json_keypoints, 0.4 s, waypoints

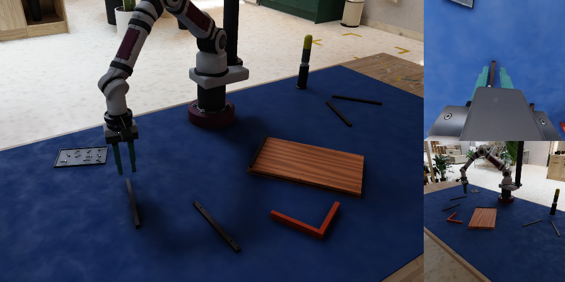R 215 -400 52, 0 2 -100, 21 98 2, 24. Camera 1036 -634 653, -72 45 -53, 52 85 1
{"arm": {"points": [214.7, -401.7, 171.5, 210.2, -421.2, 51.2, 219.6, -378.5, 51.9]}}

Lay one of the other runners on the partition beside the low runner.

{"arm": {"points": [213.8, -402.7, 134.6, 208.7, -423.7, 14.6, 218.6, -381.1, 14.7]}}
